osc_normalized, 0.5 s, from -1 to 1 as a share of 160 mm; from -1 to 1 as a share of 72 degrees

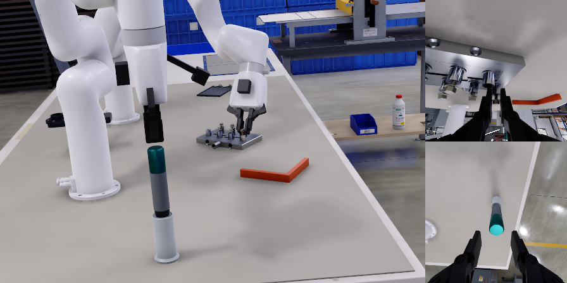R 252 -718 265, 0 0 -100, 9 -100 0, 50. L 456 -46 58, -22 -51 -83, 91 -40 0, 14. Camera 347 -1870 588, 1 95 -30, 100 -3 -7

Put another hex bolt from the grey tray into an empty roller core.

[0.000, 0.000, 0.000, 0.000, 0.000, 0.000, -0.12, 0.000, 0.000, 0.000, 0.000, 0.000, 0.000, 0.47]
